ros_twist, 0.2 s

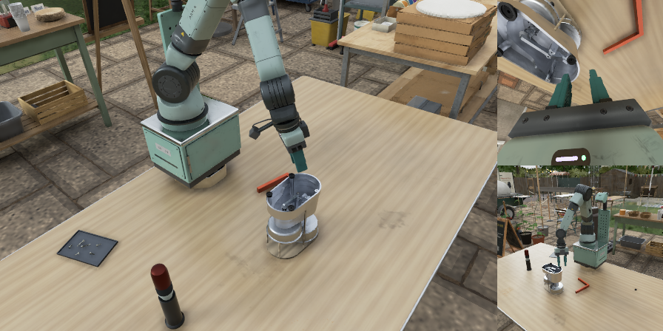R 410 27 220, 20 16 -97, -80 60 -6, 36. Camera 862 -647 848, -54 57 -62, 75 66 -5

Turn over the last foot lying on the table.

twist: {linear: {x: 0.007, y: 0.195, z: 0.032}, angular: {x: -0.26, y: -0.50, z: 0.75}}
gripper: {position: 0.036}
